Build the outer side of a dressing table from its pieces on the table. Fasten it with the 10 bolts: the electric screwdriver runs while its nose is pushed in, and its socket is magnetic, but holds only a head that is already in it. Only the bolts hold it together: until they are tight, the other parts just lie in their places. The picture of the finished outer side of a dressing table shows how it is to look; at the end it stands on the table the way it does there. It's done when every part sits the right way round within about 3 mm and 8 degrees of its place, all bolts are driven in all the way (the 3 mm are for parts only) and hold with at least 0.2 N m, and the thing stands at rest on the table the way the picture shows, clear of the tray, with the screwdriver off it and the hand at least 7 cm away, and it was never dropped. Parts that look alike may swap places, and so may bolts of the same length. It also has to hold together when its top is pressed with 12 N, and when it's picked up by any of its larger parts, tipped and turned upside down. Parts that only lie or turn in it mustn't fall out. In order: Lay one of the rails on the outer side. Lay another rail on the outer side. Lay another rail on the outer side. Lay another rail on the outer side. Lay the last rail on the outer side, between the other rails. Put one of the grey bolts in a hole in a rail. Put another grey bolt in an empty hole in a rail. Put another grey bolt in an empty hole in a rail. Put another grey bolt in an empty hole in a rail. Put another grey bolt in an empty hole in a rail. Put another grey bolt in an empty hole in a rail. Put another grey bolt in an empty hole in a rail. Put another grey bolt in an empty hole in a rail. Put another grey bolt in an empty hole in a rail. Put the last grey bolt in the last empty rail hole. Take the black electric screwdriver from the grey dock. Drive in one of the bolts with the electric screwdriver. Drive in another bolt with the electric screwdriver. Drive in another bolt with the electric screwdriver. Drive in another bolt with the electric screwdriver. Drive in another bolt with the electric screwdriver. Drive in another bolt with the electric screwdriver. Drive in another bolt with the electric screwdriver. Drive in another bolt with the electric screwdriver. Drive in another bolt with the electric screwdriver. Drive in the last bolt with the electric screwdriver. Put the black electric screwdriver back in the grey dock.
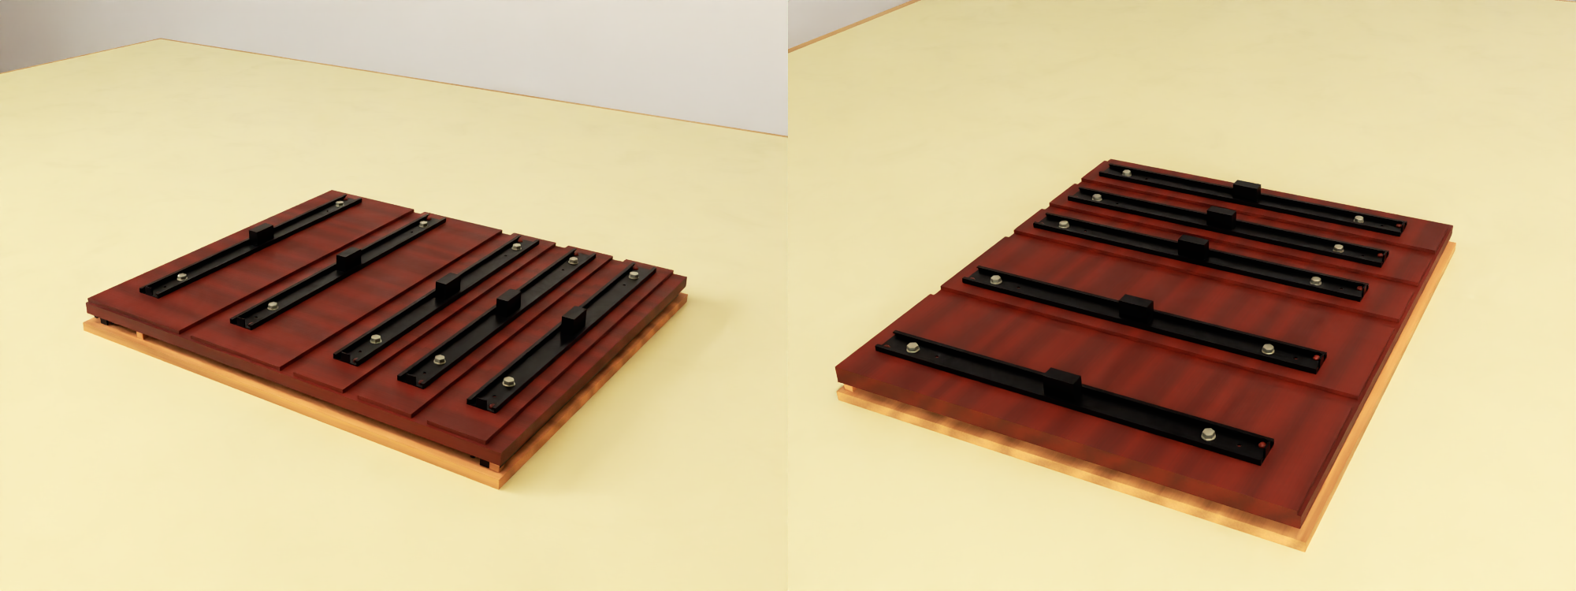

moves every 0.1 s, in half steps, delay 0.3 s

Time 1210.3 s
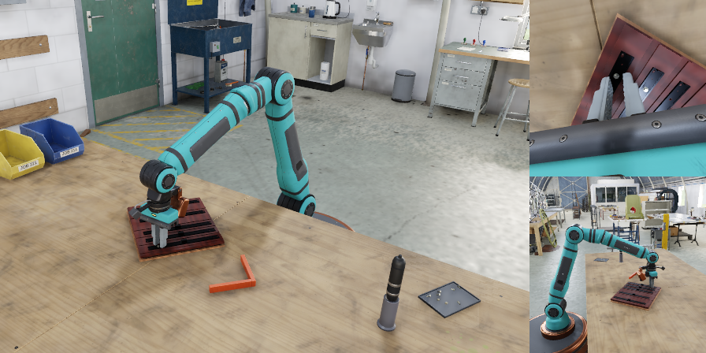C525 R430709561497600499412498548016

hold
hold
hold
hold
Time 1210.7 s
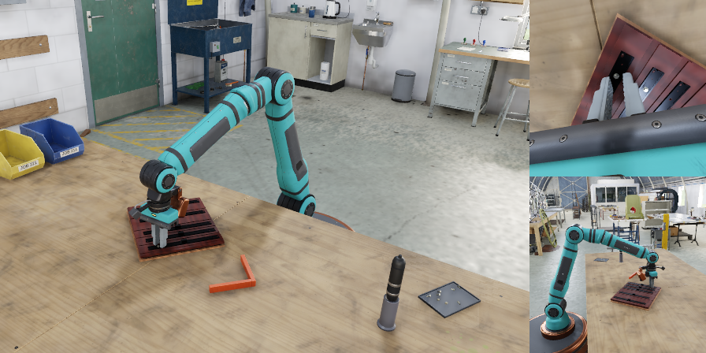C525 R430709561497600499412498548016

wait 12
R500496500
R504482500500498500500
R512462500
R541454496500492500500
R579460492502486499500
R612476484504478498500
R626486480504476498500
R631492478503474497500
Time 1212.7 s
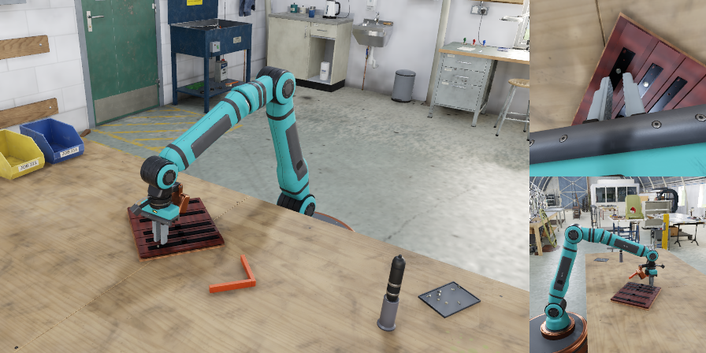C525 R431706561497600499412498547016

R632494479503474497500
R633496479503474497500
R630498481503472497500
R630500482503472497500
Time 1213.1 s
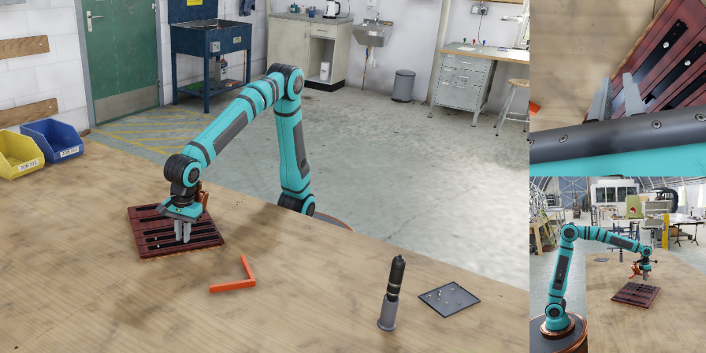C525 R451702558498600501406498534016

R632500483503474497500
R633496482502474498500
R632494480502474498500
R632494478502474498500
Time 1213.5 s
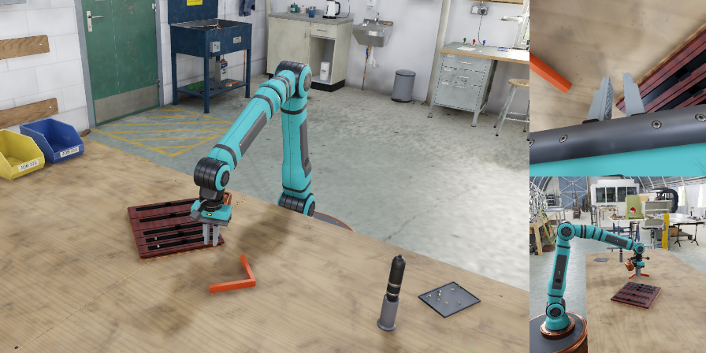C525 R473702555499600503402498519016

R633496480504474498500
R633498483504474498500
R634498484504474498500
R633498481504474498500
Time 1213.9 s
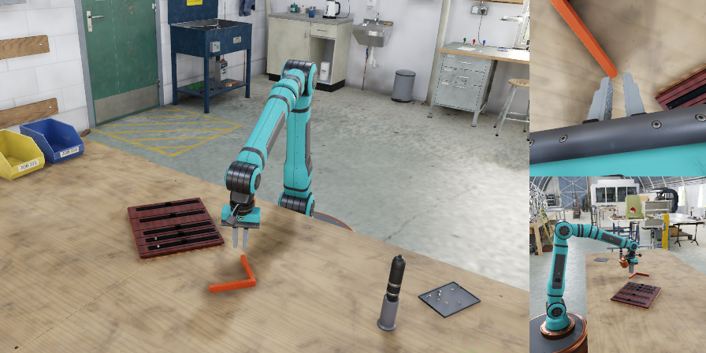C525 R496701551499600504400499504016

R632500478504474498500
R630500475502472498500
R630498473502472498500
R631496477502474498500
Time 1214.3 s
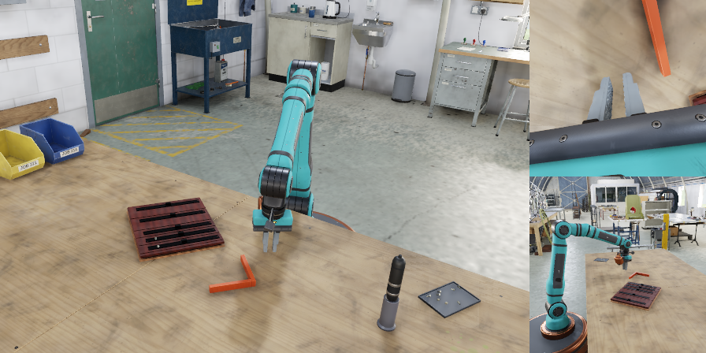C525 R518701548498600507401499489016

R633494479504474499500
R634494482504474499500
R635496480504474499500
R633498481504474499500
